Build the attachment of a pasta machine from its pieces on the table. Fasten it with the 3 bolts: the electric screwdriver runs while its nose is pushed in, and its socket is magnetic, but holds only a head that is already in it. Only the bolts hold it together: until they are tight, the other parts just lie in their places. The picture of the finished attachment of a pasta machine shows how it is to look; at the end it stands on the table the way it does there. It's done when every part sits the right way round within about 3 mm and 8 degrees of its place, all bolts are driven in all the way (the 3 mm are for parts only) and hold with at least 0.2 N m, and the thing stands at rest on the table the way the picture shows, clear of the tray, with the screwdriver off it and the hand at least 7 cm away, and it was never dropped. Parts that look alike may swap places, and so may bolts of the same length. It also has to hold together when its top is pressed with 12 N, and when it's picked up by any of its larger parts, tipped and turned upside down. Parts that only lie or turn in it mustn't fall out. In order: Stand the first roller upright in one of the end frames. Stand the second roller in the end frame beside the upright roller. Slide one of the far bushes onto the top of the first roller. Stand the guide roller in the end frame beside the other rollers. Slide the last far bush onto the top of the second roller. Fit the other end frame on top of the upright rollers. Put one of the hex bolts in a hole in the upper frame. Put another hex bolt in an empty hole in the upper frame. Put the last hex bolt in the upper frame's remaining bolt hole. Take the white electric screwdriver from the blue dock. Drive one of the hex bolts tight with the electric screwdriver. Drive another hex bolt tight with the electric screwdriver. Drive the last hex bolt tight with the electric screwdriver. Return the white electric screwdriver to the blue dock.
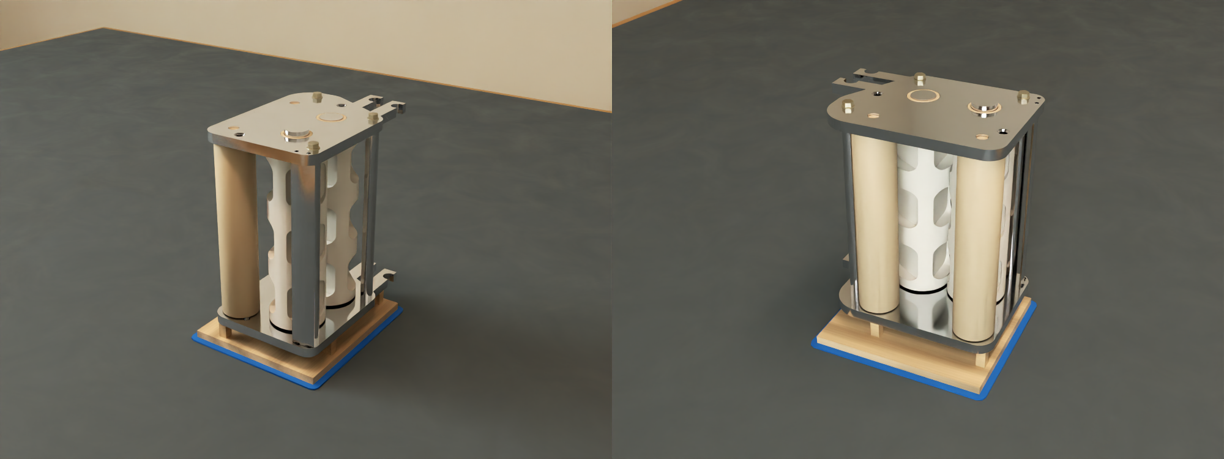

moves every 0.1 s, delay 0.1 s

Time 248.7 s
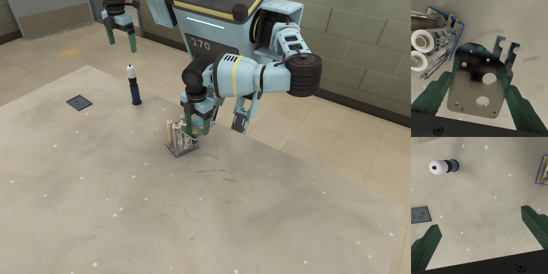C542 R419628515500600500582500443110e403548587 L490670446500600500571500429075e564604424

L482504517500512500500
L488501511500508500500
L494500505500504500500
L498499502
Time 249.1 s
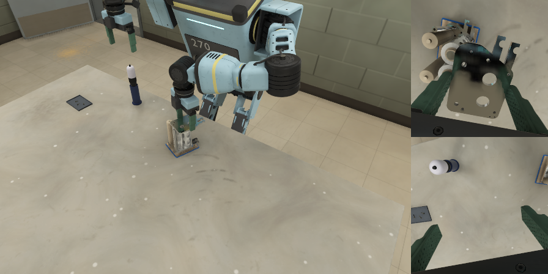C542 R419628515500600500582500443110e403549587 L481672454500600500557500418075e552604425

hold
L500499500
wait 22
L499498502
L498496505
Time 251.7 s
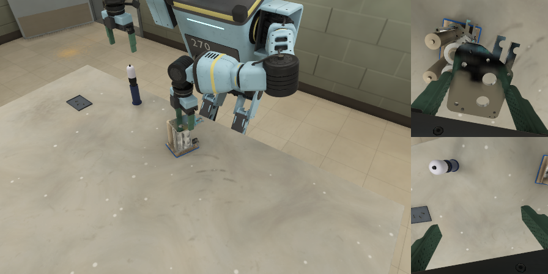C542 R419628515500600500582500443110e403549587 L481672454500600500556500417075e552604425

L495494511
L492495518
L490499522
L490505522
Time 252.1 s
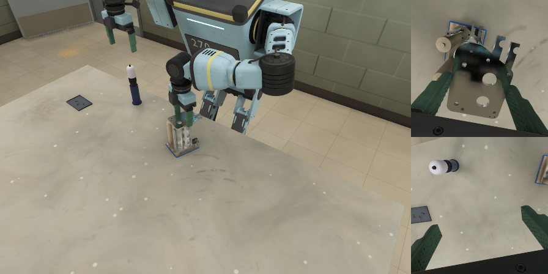C542 R419628515500600500582500443110e403549587 L479670459500600500556500417075e548604426

L492509519
L495511512
L498510505500500501500
L500508501
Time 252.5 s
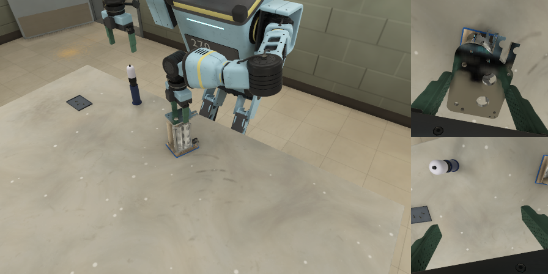C542 R419628515500600500582500443110e403549587 L475674467500600500556500417075e541606427

L501504500
L500501500
hold
hold
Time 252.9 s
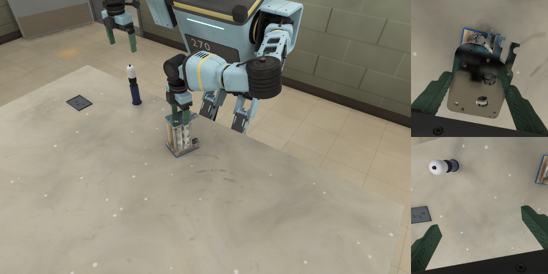C542 R419628515500600500582500443110e403549587 L475677467499600500556500417075e541608427

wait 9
L500500500
L501502500
L501503500500500499500
L501504500
L500504500
